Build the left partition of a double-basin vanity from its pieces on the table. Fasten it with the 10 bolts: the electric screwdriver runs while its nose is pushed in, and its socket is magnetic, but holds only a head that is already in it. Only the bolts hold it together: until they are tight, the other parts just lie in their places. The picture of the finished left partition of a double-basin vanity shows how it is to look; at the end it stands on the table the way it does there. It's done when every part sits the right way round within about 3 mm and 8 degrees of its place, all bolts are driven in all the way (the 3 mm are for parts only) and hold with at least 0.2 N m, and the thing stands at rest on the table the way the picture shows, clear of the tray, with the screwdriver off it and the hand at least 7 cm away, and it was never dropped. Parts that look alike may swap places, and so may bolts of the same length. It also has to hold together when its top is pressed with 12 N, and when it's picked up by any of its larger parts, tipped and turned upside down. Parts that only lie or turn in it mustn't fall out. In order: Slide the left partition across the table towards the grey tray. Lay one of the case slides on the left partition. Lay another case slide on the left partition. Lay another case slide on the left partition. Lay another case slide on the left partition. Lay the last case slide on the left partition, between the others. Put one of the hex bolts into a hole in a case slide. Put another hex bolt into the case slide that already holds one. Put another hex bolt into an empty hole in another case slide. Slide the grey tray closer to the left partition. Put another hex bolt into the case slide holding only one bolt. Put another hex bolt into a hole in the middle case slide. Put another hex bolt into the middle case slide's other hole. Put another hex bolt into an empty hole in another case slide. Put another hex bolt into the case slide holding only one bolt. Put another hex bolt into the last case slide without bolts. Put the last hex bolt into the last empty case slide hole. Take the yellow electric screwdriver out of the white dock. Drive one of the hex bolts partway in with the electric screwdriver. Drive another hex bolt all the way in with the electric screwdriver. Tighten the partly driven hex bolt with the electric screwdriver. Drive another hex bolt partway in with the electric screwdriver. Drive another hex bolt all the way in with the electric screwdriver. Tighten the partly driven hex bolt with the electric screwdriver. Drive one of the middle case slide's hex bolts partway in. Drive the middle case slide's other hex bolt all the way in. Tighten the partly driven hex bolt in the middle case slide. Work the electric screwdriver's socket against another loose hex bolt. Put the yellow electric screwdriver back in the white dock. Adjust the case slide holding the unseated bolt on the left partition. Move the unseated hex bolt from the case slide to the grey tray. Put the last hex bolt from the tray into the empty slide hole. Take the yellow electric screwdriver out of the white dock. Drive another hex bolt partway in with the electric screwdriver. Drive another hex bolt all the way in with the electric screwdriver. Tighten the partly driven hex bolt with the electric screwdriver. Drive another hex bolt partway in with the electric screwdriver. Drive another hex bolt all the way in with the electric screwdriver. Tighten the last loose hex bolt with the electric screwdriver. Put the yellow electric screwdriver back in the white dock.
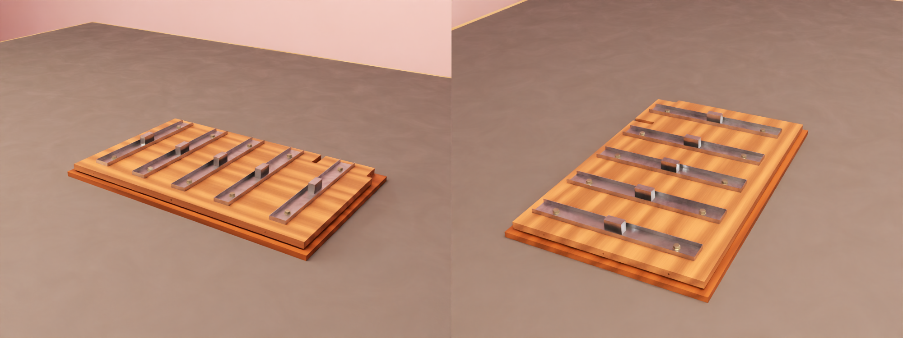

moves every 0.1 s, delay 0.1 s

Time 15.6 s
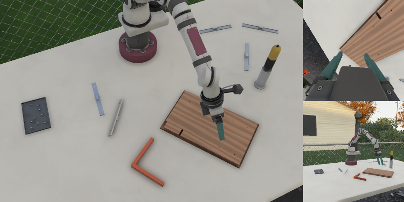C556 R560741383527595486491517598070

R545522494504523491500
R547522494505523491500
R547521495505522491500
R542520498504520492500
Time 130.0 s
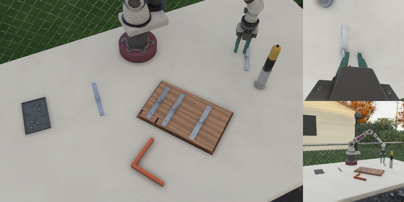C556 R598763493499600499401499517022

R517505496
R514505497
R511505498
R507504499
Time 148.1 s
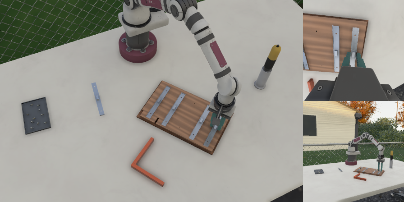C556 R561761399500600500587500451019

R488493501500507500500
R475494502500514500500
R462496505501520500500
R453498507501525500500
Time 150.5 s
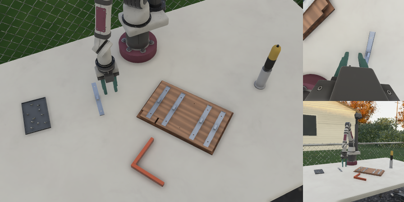C556 R460761437500600499405500468030

hold
R499501500
hold
hold
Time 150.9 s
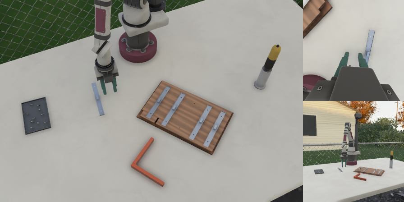C556 R459761437500600500405500469030

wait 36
R498501500500500500503
R492503498
R486505496500500500495
R483505496
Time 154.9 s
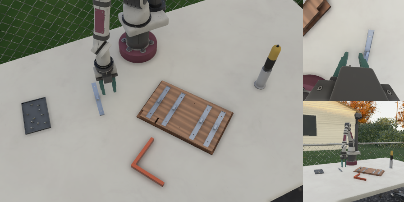C556 R457762436500600500405500469033

R483505496500500500491
R483505496
R484505496
R487504496
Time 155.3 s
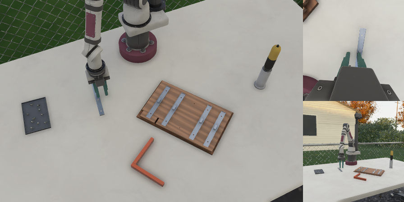C556 R451764435501600500405501469022

R491504497
R495504499
R499503500500499501503
R500502500
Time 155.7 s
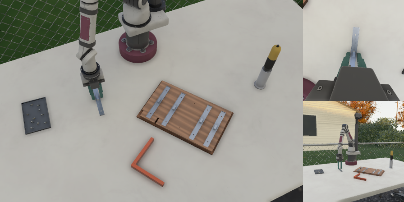C556 R446766434500600500405500469022

R500502500500500500500
hold
R500500500500500500478
hold
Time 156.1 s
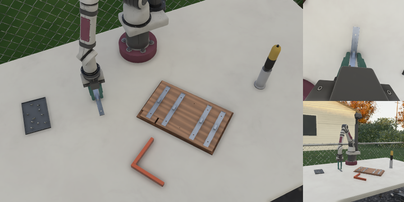C556 R446767434500600500405500468022

hold
hold
hold
hold
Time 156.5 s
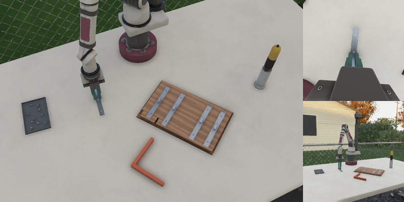C556 R446767434500600500405500468007

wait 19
R500499500
R500497500
R500494500
R500492500
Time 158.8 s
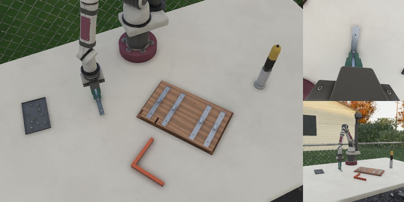C556 R446765434500600500405500468007

R503490498500497500500
R508488496500493500500
R516487493500486500500
R525486489500479499500
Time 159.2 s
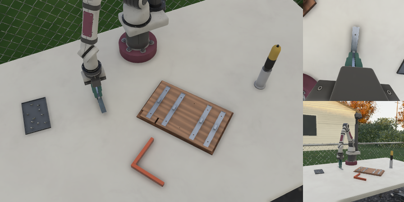C556 R449761432499600500408499461007

R533488484500473499500
R538490482500469499500
R541492482500467499500
R543493483499467498500
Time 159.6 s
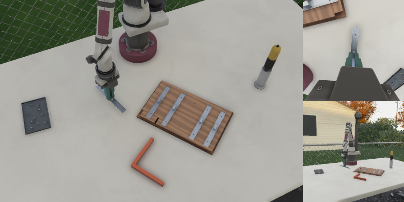C556 R464756426499600500431499427007

R543494484499466498500
R543495485500466499500
R544497485500467499500
R546498486500467498500
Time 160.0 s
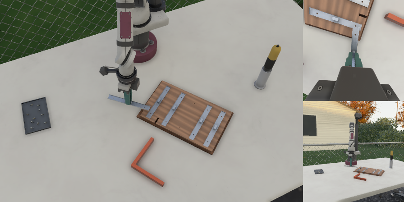C556 R485754419498600500481500402007

R547499488500467498500
R548501489500467498500
R549502491500467498500
R550502492499466498500
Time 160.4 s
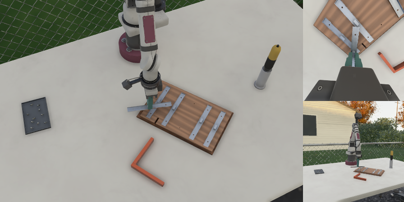C556 R502754415499600501524501403007

R551503494499466498500
R551505495500467499500
R547507497500469499500
R542508499500471498500
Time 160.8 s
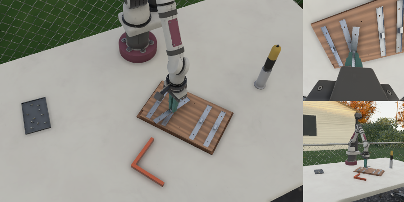C556 R524755414498600500567501426007

R532509500500477498500
R523509500500484499500
R513508500500491499500
R504508499
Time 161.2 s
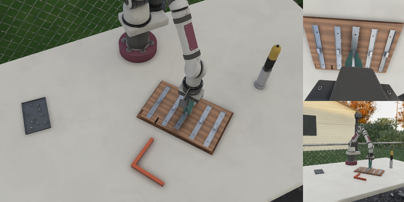C556 R536759414499600500586501449007

R500506499
R500504500
R500502500
hold
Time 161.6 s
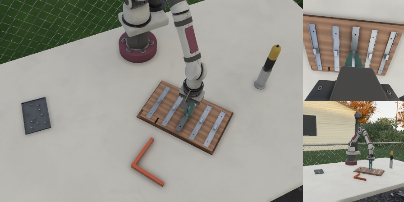C556 R536761414500600500587500450007

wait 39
R499501500
R499502499499500500500
R499503499
R499503499500499500500
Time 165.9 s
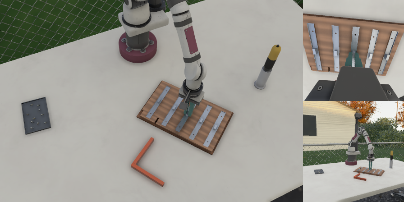C556 R536762413500600500587500450007

R499502499500499500500
R500501500
R500501500
hold
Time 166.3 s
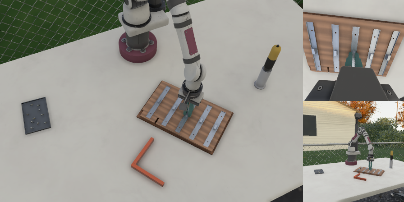C556 R536763413500600500587500451007

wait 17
R500500500500500500514
R500500500500500500512
hold
hold
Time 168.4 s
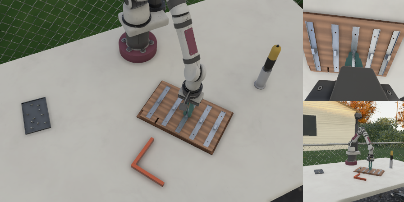C556 R536763413500600500587500451019

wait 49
R500499500
R500497500
R499494500
R498492501500500500503
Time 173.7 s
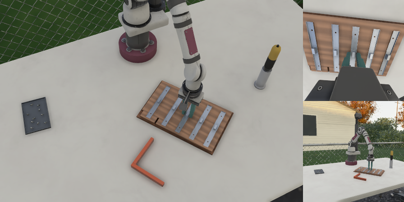C556 R536762413500600499587500451019

R495490503500501500500
R490488505499501500495
R480487510499502501500
R470487514498504501500
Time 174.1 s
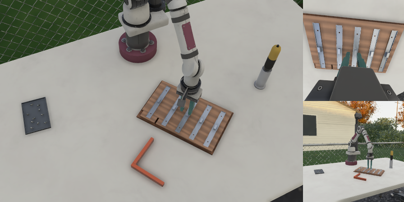C556 R533758414500600498587499450021

R459489514498505502500
R451492512497506503500
R447495505497507503500
R447497499497508503500
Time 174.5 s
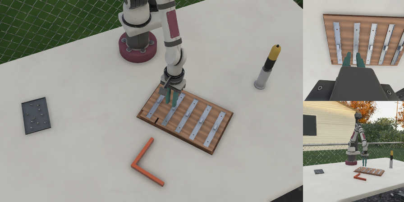C556 R514753420498600494582498443017

R447501496496508504500
R446504493496508505500
R446504493497508505500
R447503494497508505500
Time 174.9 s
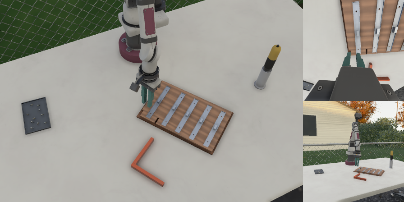C556 R494753418495599489576497435017

R447503495496508505500
R446504495497508505500
R445504498497508505500
R444504500497508505500
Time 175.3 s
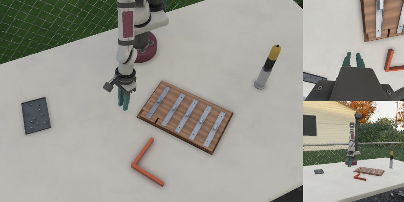C556 R472755415489598486568497427017

R445504501498507505500
R446503501498507505500
R446502502498507505500
R445501503498507505500
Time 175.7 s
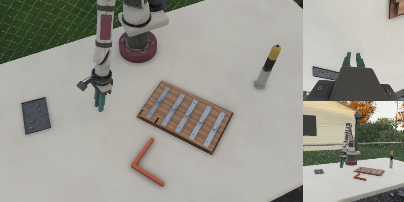C556 R449757416482597484560498420017

R446502504499507505500
R447504504499507505500
R446505505499506504500
R446505506499506504500
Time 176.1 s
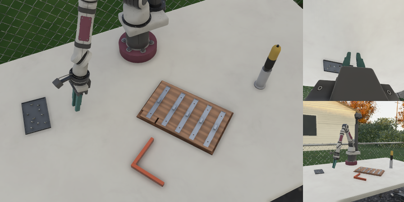C556 R423759418475595484550498414017

R449504505500505504500
R454503503500504504500
R465503501499504503500
R476503499
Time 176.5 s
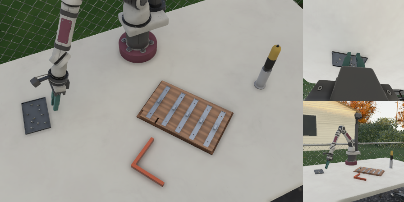C556 R403761419471594485544500410017

R487501499500501502500
R495500499
hold
hold
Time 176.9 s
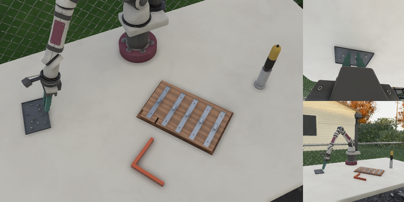C556 R399762419469594485543500410017

hold
hold
hold
hold
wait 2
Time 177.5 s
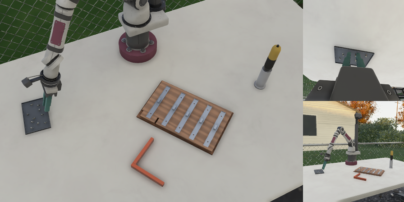C556 R399762419469594485543500410017

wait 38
R500499500
R500498500
R499496500
R500494500
R499492499500501500500
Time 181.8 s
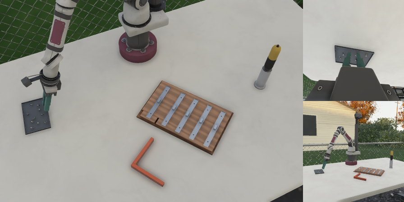C556 R399761419469594485543500410017

R497492499501504500500
R493495498503508501500
R487498497505515503500
R482501497506521505500
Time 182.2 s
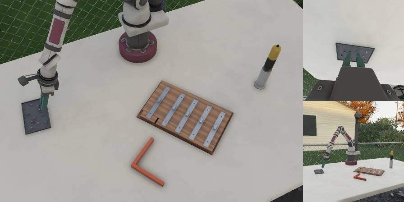C556 R396758418466594493531504405017

R480502496506525509500
R479503495505528514500
R480504495502528517500
R482505496500525519500
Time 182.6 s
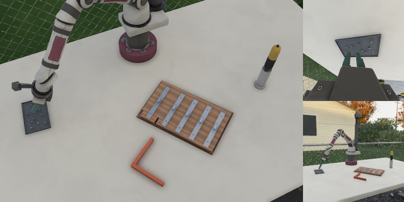C556 R387760416452586516490512401017

R483506497498522520500
R486506498497518519500
R490506498497513515500
R493505499498508510500
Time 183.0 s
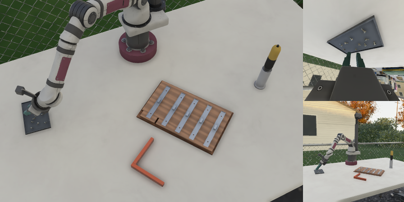C556 R382762415439574527463504407017

R496506500499504505500
R498506500
R500504499
R500502499
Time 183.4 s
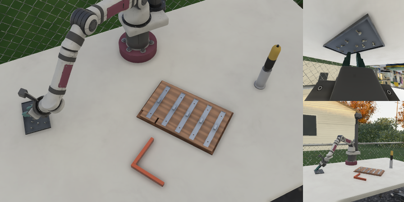C556 R380764415436571530458500409017

hold
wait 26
R500500500500500500494
R500501500
R500503499500501500500
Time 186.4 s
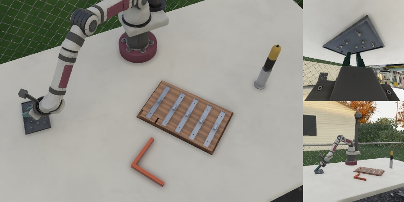C556 R380765415436571530458500409017

R500503499
R500503499500501500500
hold
R500502500
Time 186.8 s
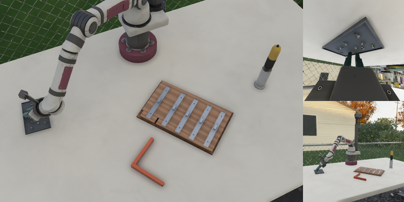C556 R380766414436571531457500410011

hold
hold
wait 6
R500502500
R500503500
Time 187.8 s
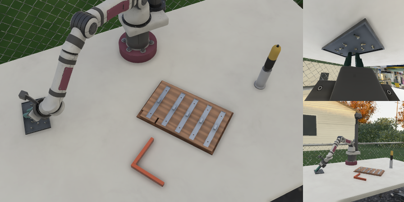C556 R380766414436571531457500410011

hold
R500502500500500500497
R500502500500500500504
hold
hold
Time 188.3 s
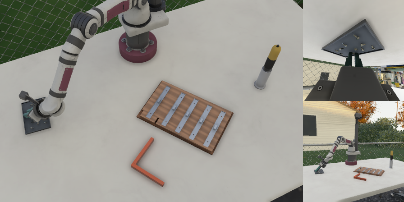C556 R380766414436570531457500410007

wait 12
R500501500
R499500499
R499497499
R500493500
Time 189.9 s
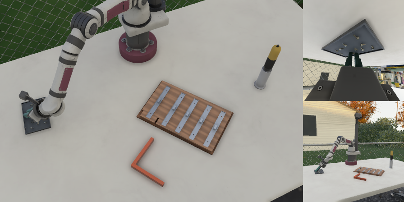C556 R380766414436570531457500410007

R505490500498501499500
R512489498496503499500
R524489494493506498500
R535489491489508497500
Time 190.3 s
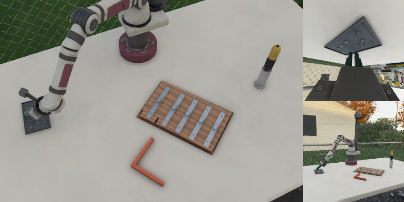C556 R382763414437572529455497411007

R543489489486511496500
R548490489484513495500
R552493489484514494500
R555496490485515493500
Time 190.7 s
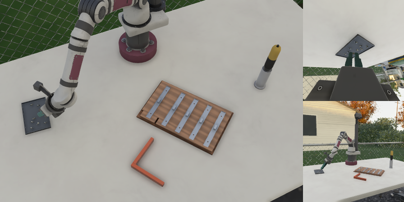C556 R403757408445581521441480422007

R556497491486516492500
R556497492486517492500
R557497494487518492500
R556497497487519492500
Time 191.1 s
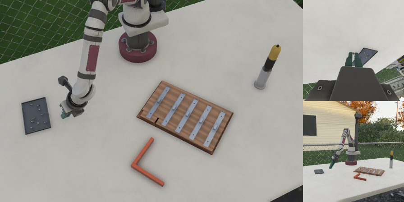C556 R427756405458589514422472444007

R556496499488520492500
R556496501489520491500
R556497502490521491500
R555498503491522491500
